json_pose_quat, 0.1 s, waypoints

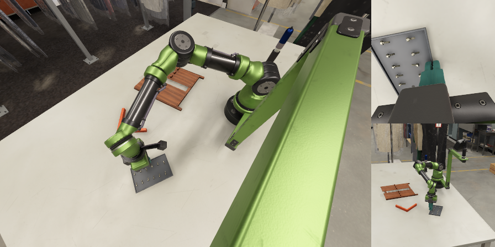R 208 457 16, -1 0 -100, 88 -48 -1, 3. Camera 19 448 528, 28 -38 -88, -80 -59 0
{"arm": {"position": [0.208, 0.457, 0.016], "rotation": [0.001, -0.861, -0.509, 0.004], "gripper": 0.003}}

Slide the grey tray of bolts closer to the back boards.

{"arm": {"position": [0.208, 0.456, 0.017], "rotation": [-0.003, -0.862, -0.507, 0.004], "gripper": 0.010}}
